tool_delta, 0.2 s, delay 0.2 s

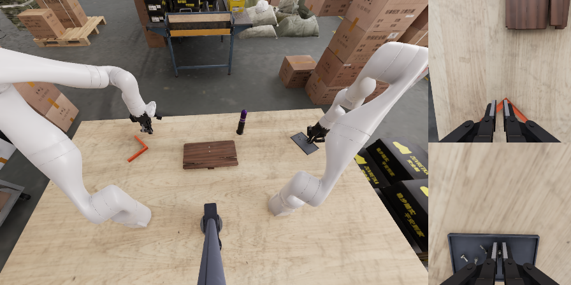R 594 785 550, -6 100 -4, 48 0 -88, 6. L -350 664 534, 0 100 0, 8 0 -100, 11. Camera 814, 0 83 56, 100 0 0

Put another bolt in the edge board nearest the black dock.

R500500496500500500494 L500500500
